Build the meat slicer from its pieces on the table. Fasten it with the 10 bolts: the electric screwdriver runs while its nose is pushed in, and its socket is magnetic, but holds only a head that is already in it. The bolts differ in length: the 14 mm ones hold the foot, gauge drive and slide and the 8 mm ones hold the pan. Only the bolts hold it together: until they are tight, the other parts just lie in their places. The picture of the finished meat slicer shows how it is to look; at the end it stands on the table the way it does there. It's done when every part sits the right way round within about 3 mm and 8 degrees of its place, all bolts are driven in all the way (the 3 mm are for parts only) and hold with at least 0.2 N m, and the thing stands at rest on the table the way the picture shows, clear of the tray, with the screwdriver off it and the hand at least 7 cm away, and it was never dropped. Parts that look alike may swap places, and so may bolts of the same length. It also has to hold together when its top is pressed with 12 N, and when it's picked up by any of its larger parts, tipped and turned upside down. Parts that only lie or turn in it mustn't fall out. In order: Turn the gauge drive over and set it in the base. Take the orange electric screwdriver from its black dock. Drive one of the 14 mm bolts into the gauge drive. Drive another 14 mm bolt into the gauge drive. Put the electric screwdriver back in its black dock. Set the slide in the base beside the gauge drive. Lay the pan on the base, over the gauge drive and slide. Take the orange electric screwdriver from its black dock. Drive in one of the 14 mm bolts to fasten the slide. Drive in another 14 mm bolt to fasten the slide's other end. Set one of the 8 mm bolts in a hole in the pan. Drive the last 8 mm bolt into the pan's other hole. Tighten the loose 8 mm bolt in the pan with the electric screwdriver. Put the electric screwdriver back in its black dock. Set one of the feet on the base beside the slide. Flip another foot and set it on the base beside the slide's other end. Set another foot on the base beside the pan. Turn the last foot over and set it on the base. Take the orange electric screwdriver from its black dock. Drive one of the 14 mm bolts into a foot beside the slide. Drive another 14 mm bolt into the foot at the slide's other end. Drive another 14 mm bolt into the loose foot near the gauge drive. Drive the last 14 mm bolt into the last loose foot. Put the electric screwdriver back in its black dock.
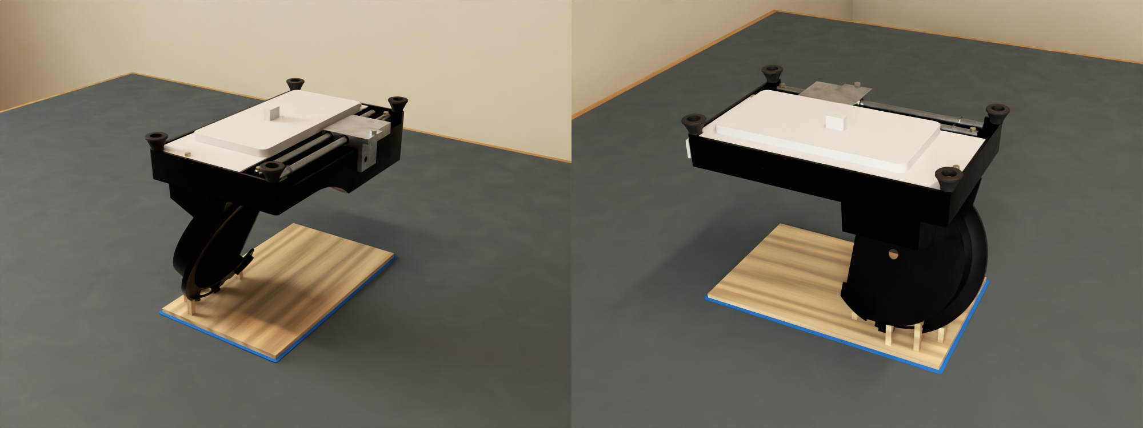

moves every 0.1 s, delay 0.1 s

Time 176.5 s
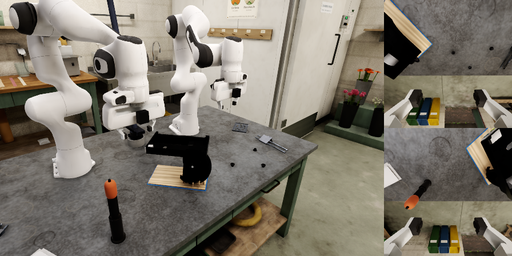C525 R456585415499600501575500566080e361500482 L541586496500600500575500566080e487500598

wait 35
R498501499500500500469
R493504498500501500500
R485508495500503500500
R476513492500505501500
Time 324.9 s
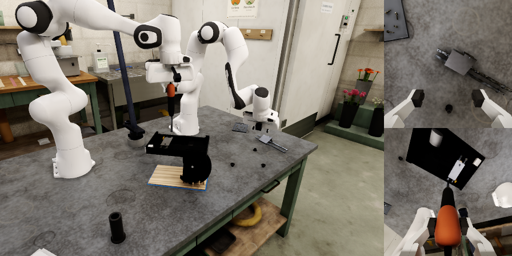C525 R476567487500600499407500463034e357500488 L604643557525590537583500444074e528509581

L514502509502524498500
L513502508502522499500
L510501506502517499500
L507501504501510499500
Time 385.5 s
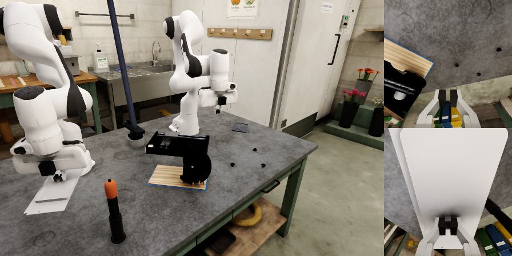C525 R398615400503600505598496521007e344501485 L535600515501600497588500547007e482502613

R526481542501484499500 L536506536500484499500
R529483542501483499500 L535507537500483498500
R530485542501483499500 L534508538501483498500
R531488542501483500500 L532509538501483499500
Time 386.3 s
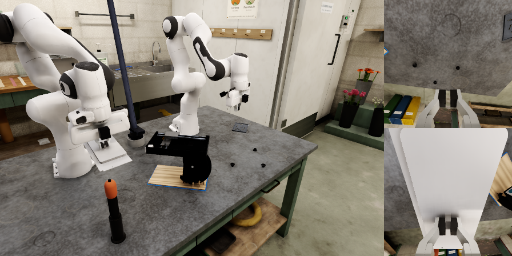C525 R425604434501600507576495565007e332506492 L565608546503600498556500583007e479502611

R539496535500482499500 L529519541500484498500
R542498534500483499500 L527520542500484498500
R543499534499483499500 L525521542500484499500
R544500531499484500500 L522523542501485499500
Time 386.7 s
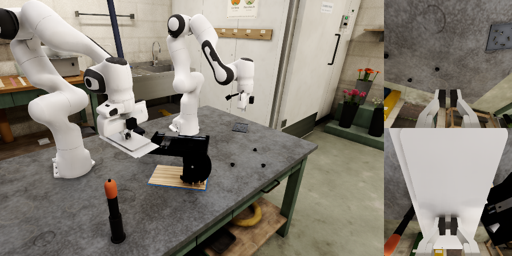C525 R442602447500600505557496582007e340502485 L577616563505600498535500594007e486501606

R545502528499484499500 L520525542501486499500
R548503526499484499500 L519527542500486499500
R550505525499485499500 L518528542500486499500
R551508523499485499500 L515528542500486499500
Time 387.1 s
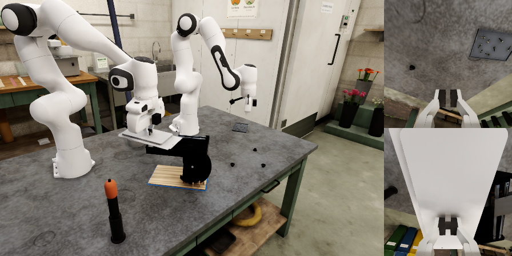C525 R462604458499600503537498593007e357500480 L586627580505600499514500599007e498500602

R549510520499486499500 L513528543500487499500
R546510517498487499500 L511530544501487499500
R540509513499489499500 L509532544501487499500
R528507510499492499500 L505532545501488499500
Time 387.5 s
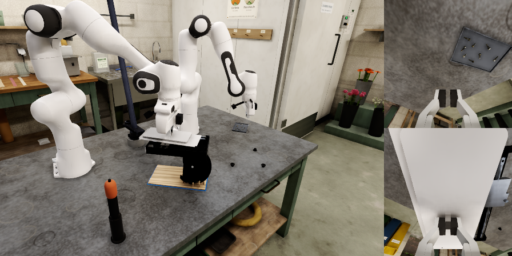C525 R481607464498600501518500598007e376502478 L592639598506600500495501600007e514502598

R517504506499496499500 L502530544501488499500
R508501503500498499500 L502528540500489499500
L503526533500491499500
R501500500 L504520524501493499500
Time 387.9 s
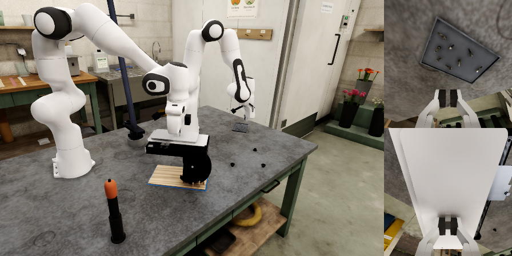C525 R485608465499600500514500599007e380503477 L594651615507600500480502598007e530508598

L504512515501496500500
L503505507
hold
hold
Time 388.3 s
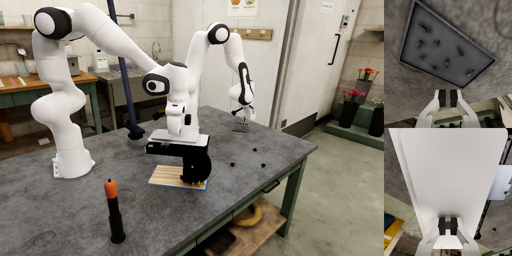C525 R486609465499600500514500599007e380503477 L595654619507600501476501597007e534510599

hold
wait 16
R499504499
R499508499
R499511498
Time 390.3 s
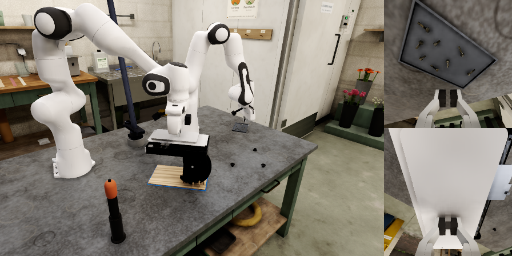C525 R485610465499600500514500599007e381503477 L595654619507600501476501597007e534510599

R499511499
R499509499
R499506499
R500504499
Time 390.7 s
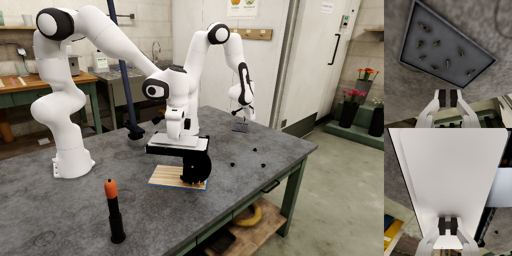C525 R485614465499600500514500599007e383503477 L595654619507600501476501597007e534510599

R500503499
R499502500500500499500
R499502500
hold
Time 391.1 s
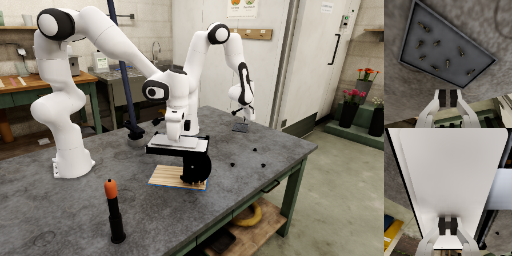C525 R485615464499600500514500599007e383504477 L595654619507600501476501597007e534510599

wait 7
R499501500
R499500500
R499497500
R499496500
R500496500
hold
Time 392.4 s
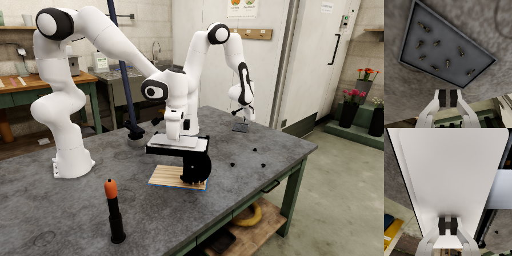C525 R485614464500600500514500599007e382503477 L595654619507600501476501597007e534510599

R501500500
R501501500
R501502500
R500503500
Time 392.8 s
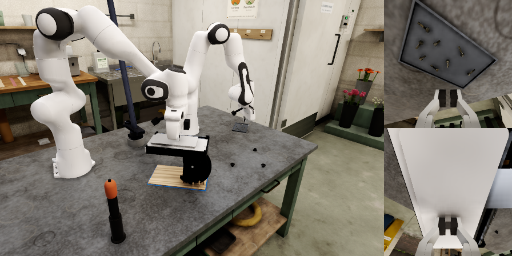C525 R485614464500600500514500599007e382503477 L595654619507600501476501597007e534510599

R500504501
R500503501
R500503500
hold
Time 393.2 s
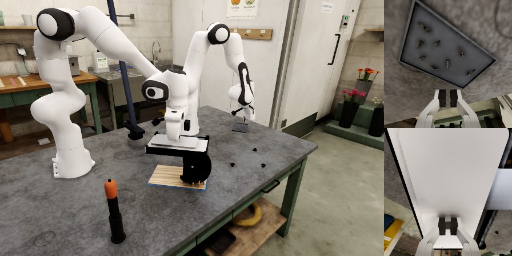C525 R485615465500600500514500599007e383504477 L595654619507600501476501597007e534510599

hold
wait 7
R500500500
R500499500
R500497500
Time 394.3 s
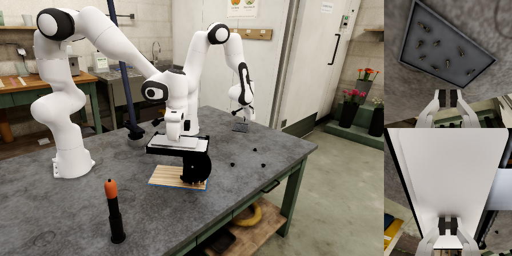C525 R485615464500600500514500599007e383504477 L595654619507600501476501597007e534510599

R500496500
R500496500
R501497500
R501499500
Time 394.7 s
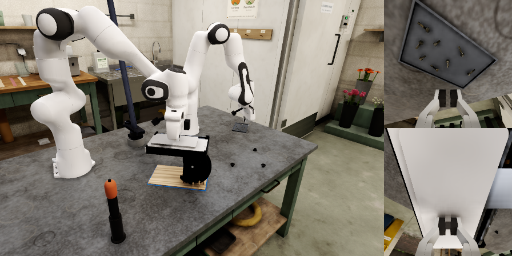C525 R485614464500600500514500599007e382503477 L595654619507600501476501597007e534510599

hold
R500502500
R500503500
R500504500
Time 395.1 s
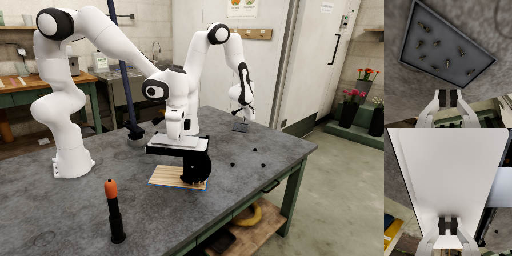C525 R485614464500600500514500599007e383503477 L595654619507600501476501597007e534510599

R500503500
R500502500
R501502500500500501500
hold
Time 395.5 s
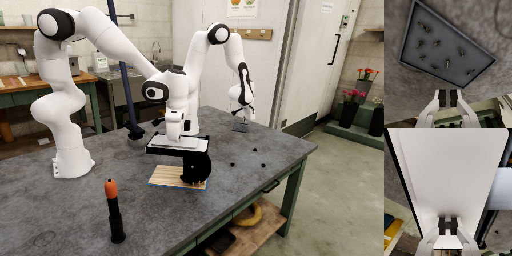C525 R485615464500600500514500599007e383504477 L595654619507600501476501597007e534510599

hold
hold
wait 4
R500502501500500500515
R500502501500500500509
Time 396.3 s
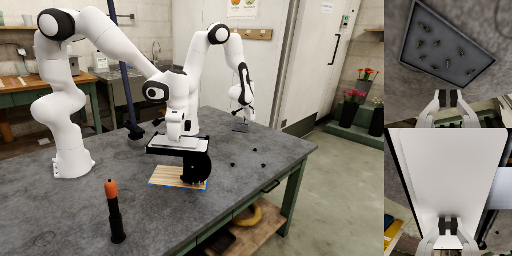C525 R485615464499600500514500599007e383504477 L595654619507600501476501597007e534510599

hold
hold
hold
hold
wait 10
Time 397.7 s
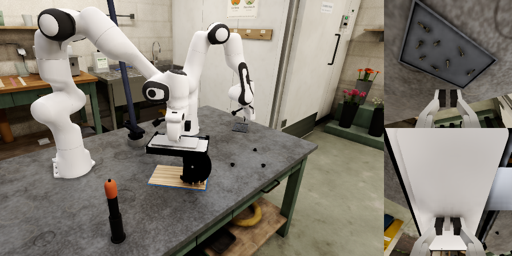C525 R485615465499600500514500599016e383504477 L595654619507600501476501597007e534510599

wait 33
R500499500
R499497499
R500493499
R501488499
R500482498
R499476495500500500540
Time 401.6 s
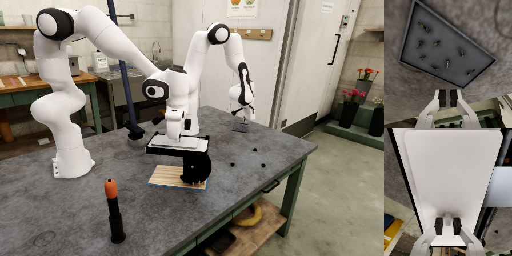C525 R486612464499600500514500599016e381503477 L595654619507600501476501597007e534510599

R497478487
R495483477
R493491464
R492495453
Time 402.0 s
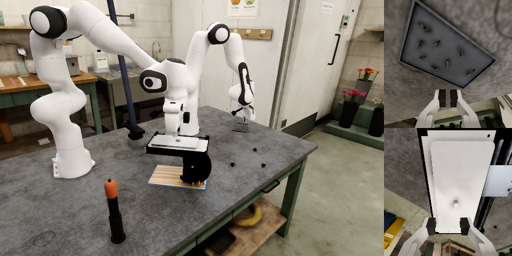C525 R483603457500600500514500599051e376502476 L595654619507600501476501597007e534510599

R489499448
R487499450
R485499452
R484498454
